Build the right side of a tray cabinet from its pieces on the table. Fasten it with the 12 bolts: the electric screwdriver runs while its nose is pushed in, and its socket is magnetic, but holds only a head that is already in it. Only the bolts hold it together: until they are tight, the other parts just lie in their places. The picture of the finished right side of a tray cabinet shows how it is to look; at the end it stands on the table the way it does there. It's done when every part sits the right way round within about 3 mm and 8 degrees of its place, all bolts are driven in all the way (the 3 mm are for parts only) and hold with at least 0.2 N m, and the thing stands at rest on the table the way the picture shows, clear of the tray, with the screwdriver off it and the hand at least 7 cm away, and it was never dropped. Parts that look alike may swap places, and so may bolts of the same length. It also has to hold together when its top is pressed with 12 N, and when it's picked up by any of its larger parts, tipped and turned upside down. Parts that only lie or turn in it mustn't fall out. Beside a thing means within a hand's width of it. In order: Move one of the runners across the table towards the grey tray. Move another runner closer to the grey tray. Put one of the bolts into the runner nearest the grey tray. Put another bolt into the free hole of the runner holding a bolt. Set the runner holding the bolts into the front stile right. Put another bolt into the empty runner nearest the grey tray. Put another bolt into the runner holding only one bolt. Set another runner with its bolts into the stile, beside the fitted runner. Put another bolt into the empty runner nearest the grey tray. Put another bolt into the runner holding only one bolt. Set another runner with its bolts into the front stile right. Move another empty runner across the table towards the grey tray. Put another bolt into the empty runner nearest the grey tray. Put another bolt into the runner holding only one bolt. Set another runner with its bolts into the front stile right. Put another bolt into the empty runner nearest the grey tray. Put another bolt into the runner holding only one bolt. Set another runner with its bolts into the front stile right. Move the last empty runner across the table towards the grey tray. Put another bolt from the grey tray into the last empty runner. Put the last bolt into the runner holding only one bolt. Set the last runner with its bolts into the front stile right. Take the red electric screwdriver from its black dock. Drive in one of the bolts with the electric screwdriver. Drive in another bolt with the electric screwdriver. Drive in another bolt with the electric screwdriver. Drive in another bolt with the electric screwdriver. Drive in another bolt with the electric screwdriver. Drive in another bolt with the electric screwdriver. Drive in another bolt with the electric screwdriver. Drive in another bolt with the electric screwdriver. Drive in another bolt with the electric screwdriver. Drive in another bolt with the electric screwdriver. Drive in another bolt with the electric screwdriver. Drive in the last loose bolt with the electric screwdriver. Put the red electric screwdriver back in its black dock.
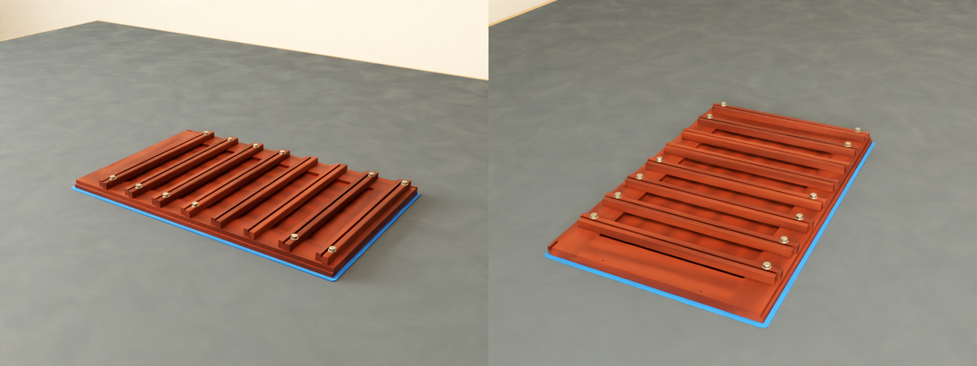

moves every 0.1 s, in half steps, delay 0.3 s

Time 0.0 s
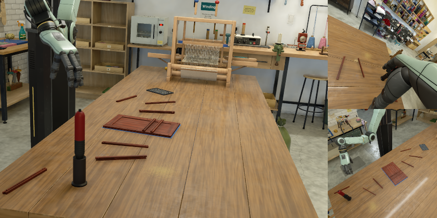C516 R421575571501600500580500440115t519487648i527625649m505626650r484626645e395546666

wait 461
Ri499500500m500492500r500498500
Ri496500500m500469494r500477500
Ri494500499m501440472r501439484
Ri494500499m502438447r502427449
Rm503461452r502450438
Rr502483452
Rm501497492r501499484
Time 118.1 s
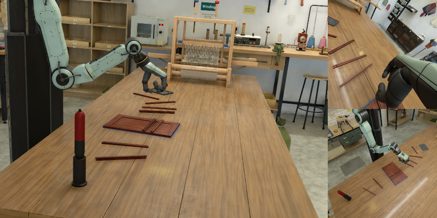C516 R497614696500600501594499535008t522537628i524576630m508553590r487548579e394596671

B469500500
B461500500
B455500500
B449500500
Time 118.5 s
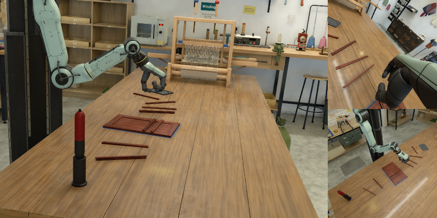C516 R494614702500600501594499535008t522537628i524576630m508553590r487548579e389596679

B444500500
B442500500
B441500500
B440500501
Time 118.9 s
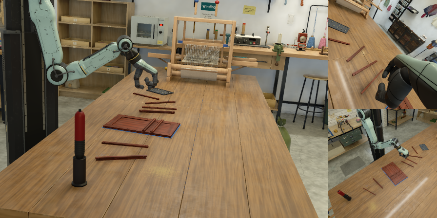C516 R484614717500600501594499535008t522537628i524576630m508553590r487548579e381596692

B442500501
B445500500
B450500500
B456500500
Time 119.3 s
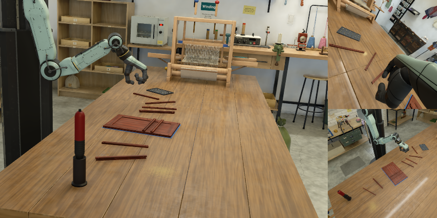C516 R470614739500600501593499535008t522537628i524576630m508553590r487548579e367596714

B463500500
B471500500
B480500500
B490500500
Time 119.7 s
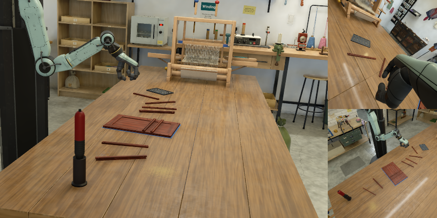C516 R457614760501600500593499536008t522537628i524576630m508553590r487548579e353596736

B497500502
R501500501 B500500508
R498500516500496500500 B501500517
R495500530500494500500 B501500526
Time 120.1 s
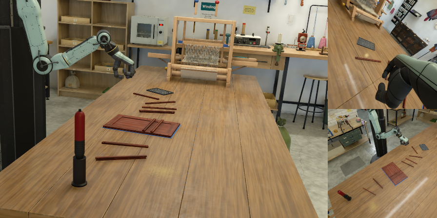C516 R453614767501600500593499536008t522537628i524576630m508553590r487548579e350596741

R495500535500494500500 B500500534
R496500534500492500500 B500500542
R495500532500492500500 B500500548
R494500528500494500500 B500500554
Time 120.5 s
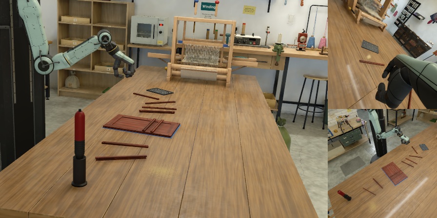C516 R452614778500600501590499544008t522537628i524576630m508553590r487548579e352596744

R492498524500494500500 B500500558
R491498522 B500500562
R493500515500496500500 B500500564
R496500510 B500500565
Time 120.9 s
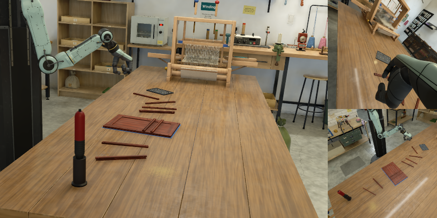C516 R445614804500600500579500561008t522537628i524576630m508553590r487548579e354596751

R496500507 B500500565
R497500503 B500500563
R500500497 B500500560
R504500493 B500500556
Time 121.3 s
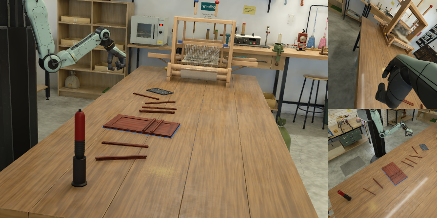C516 R431614831500600500564500577008t522537628i524576630m508553590r487548579e354596758

R509500489501502501500 B500500552
R512498486501504501500 B500500546
R516498485501504499500 B500500539
R519500482501506499500 B500500531
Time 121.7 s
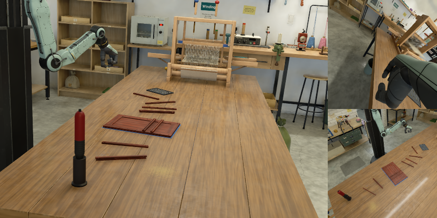C516 R417614847500600500551500586008t522537628i524576630m508553590r487548579e353596762

R522500479500508500500 B500500523
R523500478500508500500 B500500514
R525500477500506500500 B501500506
R525500477500506500500 B508500501
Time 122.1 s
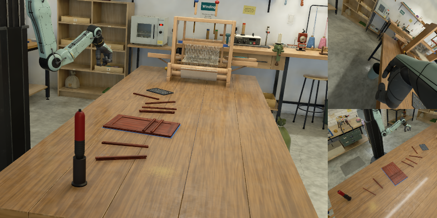C516 R409614855500600501543499590008t522537628i524576630m508553590r487548579e352596765

R520500481500506500500 B520500499
R516502488 B533500499
R513502493499502501500 B543500499
B548500500
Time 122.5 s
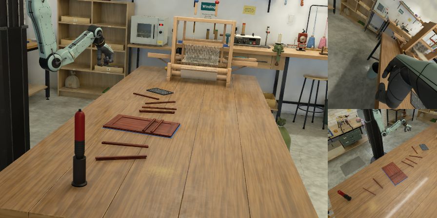C516 R414614852500600501546499589008t522537628i524576630m508553590r487548579e356596763

B548500500
R497500500 B542500500
B531500500
B518500500
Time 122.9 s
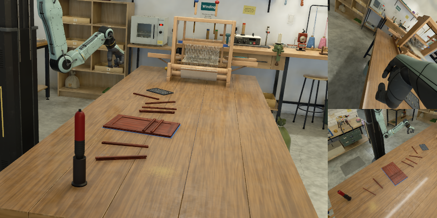C516 R432614846500600501547500588008t522537628i524576630m508553590r487548579e370596759

hold
hold
hold
hold
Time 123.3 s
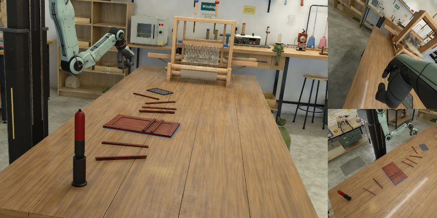C516 R446614842499600501547500588008t522537628i524576630m508553590r487548579e384596755

hold
hold
hold
hold
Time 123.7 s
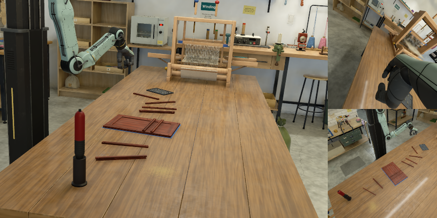C516 R445614842500600501547500588008t522537628i524576630m508553590r487548579e384596755

hold
hold
hold
hold
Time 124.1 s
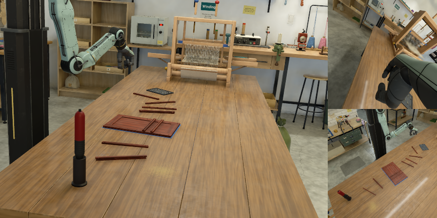C516 R445614842500600501547500588008t522537628i524576630m508553590r487548579e384596755

R500508500e500508500
R500522500e500522500
R500534500e500536500
R500536500e500538500
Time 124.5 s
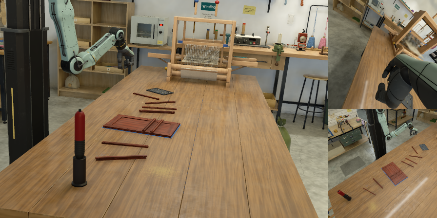C516 R445614842500600501547500588008t522537628i524576630m508553590r487548579e384597755

R500528500e500530500
hold
hold
hold
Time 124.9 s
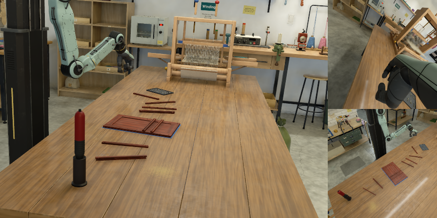C516 R445621842500600501547500588008t522537628i524576630m508553590r487548579e384603755

hold
hold
hold
hold
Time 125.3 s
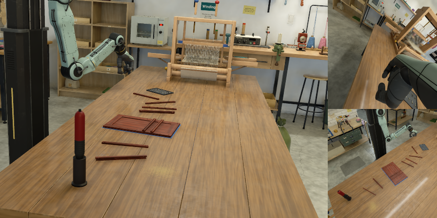C516 R445622842500600501547500588008t522537628i524576630m508553590r487548579e384604755

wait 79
R501500499
R513504502499496501500
R528508504497492500500
R554514504494484500500t500501499i500498499m500500499
R575520506493478501500t500503499i500496499m500500496r500500497
R589524506493474501500t501505498i501495498r500500496
R595524504494472503500t500503499i500497499m500500496
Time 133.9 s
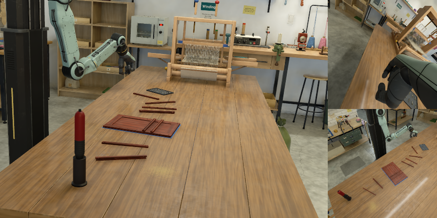C516 R448623842500600499544501590008t522537628i524576630m508553590r487548579e386604757

R598522501497474503500t500499501i500502501m500500503r500500503
R598520501500476500500m500500503
R595518498503476500500
R591516497504478502500m500500502
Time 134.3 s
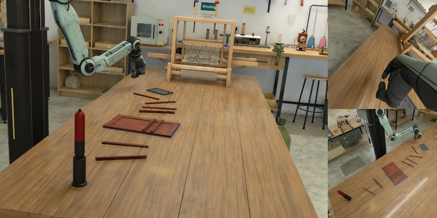C516 R466629843498600494526507596002t523541627i524571629m508553586r487548576e401598765

R586512495506482500500
R584508492507484499500
R577510491509484497500
R564514492509486497500
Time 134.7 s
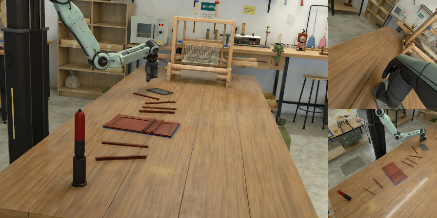C516 R487633843497600494507506600005t523539628i524574630m508553589r487548580e419589771

R555518494509490497500
R537522495506494497500
R516528499
R503522500
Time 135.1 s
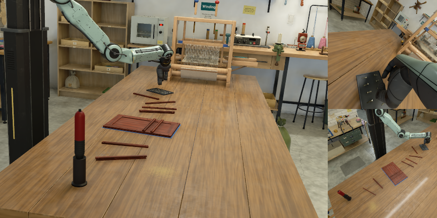C516 R505636842498600500494500600006t523539628i524574630m508552590r487548580e438574773

R500508500
hold
hold
hold
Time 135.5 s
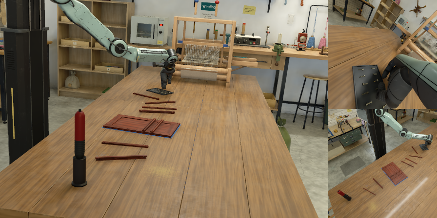C516 R509641842498600502492498600006t523539628i524574630m508552590r487548580e440572774

hold
hold
hold
hold
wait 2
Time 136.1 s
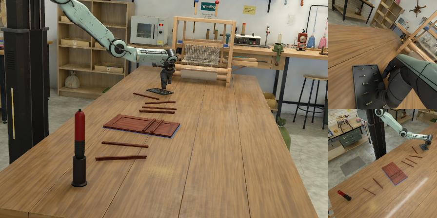C516 R509641842499600502492498600006t523539628i524574630m508552590r487548580e440572773

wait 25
Rt500501500
R492504500497492500500i500499500
R482508498496480498500
R480510500496476498500t500501500m500500499r500500499
R483512500496480501500t500503499i500497499m500500497r500501497
R489512500497488500500t500499500i499500500m500500499r500500499
R496514498t500499500m500500501r500500501
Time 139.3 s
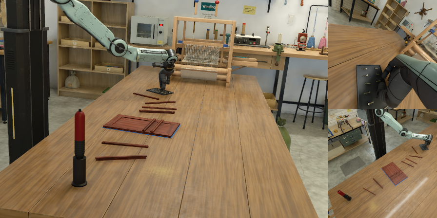C516 R506642841500600500483500599004t523539628i524574630m508552590r487548580e440571774

R499512499500498500500i500501501
R500504500
hold
hold
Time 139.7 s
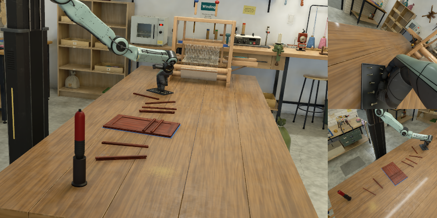C516 R504645841500600498475502597004t523539628i524573630m508552589r487548579e442569776

hold
hold
Rt500503501i500498501
Rt500502500i500499500
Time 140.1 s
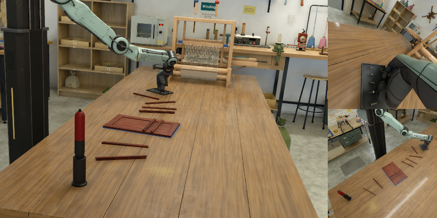C516 R504645841500600498475502597004t523539628i524573630m508552590r487548580e442568776

Rt500504499i500497499m500500497r500500498
Rt500506498i501495498m500499496r500500496
Rt500504498i500497499
Rt500504498i500497499m500500496r500500496
Rt500503499i500497499m500500496r500500497
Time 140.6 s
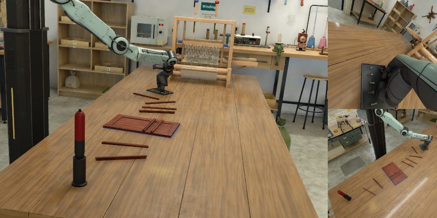C516 R504645841500600498475502597000t523542628i524571629m508552588r487549579e442568776

Rm500500496r500500497
Rm500500496r500501497
Rt500502500i500498500m500500496r500501497
Rm500500496r500501497
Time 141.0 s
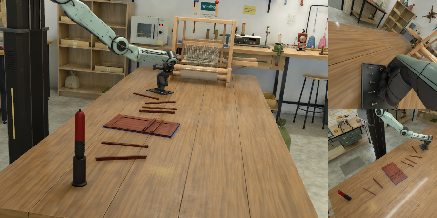C516 R504646841500600498475502597000t523547626i525566628m508552583r487549574e442568776

Rt500502500i500498500m500501497r500501497
Rt500503499i500497499m500501498r500501497
Rm500502498
Rr500501499
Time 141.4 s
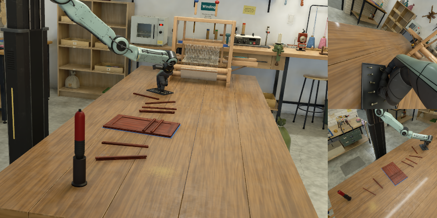C516 R504645841500600498475502597000t523548627i525565628m508552578r487550570e442568776

hold
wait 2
R500498500
R500496500
R501494499i501497499
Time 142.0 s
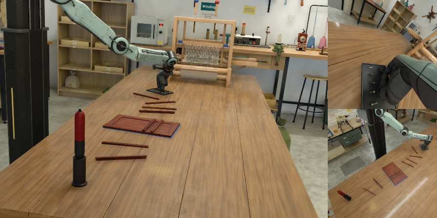C516 R504645841500600498475502597000t522548627i525565629m508554576r487551568e442568776

R501494499t501503499
R500494500
Ri500496499
hold
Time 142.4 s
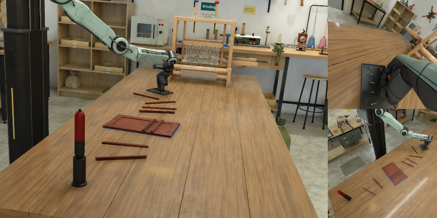C516 R504645841500600498475502597000t522549627i525565629m508554576r487551568e442569776

Rt500504498
hold
hold
hold
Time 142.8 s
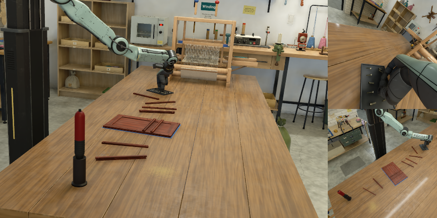C516 R504644841500600498475502597000t523548627i525564630m508554576r487551568e442569776

R499498499
R500490494t501504498i501496498
R500482486499500501500
R501478466497500506500
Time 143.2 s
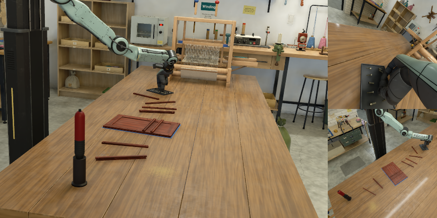C516 R504644841500600498475502597000t522548627i525564630m508554576r487551568e442569776

R503478445497500508500
R505480427497500508500
R505486415496498510500
R504494411495498513500
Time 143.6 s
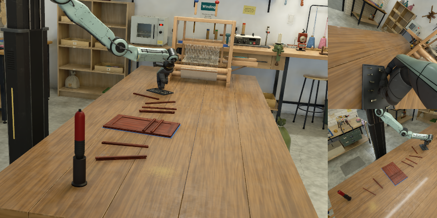C516 R504641837498600497475502597000t522548628i525564630m508554576r487551568e441571774

R505500412497498514500
R504512411497498514500
R502522415497500511500
R500526428498500510500
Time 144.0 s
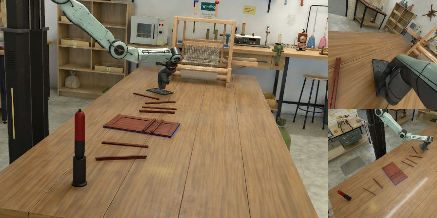C516 R505637817490599495474503596000t522548628i525564630m508554576r487551568e443573763

R498526446497498508500
R499524470
R499524487499500501500t500503499i500497498
Rt500501500i500499500
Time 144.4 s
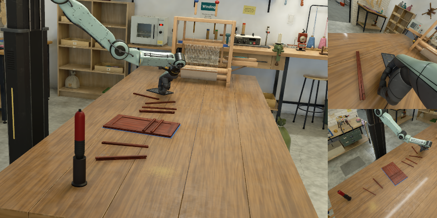C516 R505642802483598494473501596000t522548628i525564630m508554576r487551568e445572758

R500502500t500499500i500501500
hold
Rt500498500i500502500
Rt500497500i500504500m500499503r500499502
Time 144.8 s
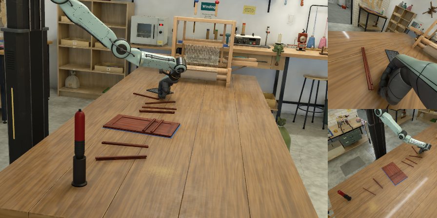C516 R505646797481598493473502596000t522548628i525564630m508554576r487551568e447570756

Rt500496500i499505500m500499506r500498505
Rt500497501i499504501m500500507r500499506
Rt500498501m500500507r500499507
Rm499500507r500499506
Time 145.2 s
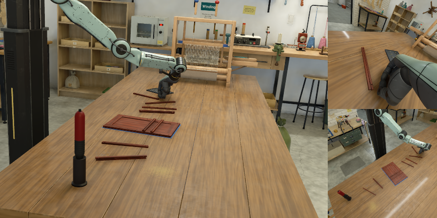C516 R505646797481598493473502596000t522546628i525566630m508554576r487551568e447570756

Rt500499500m499498505r500499505
Rm500499503
hold
R503498500
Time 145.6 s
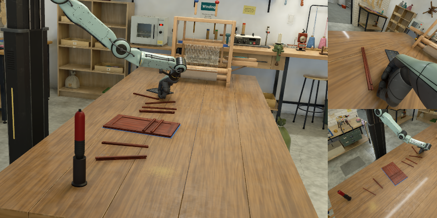C516 R505646797481598493473502596000t522543629i524570631m508553586r487549577e447570756

R506498500
R507496502m500501501
R506496503
Rr500500501
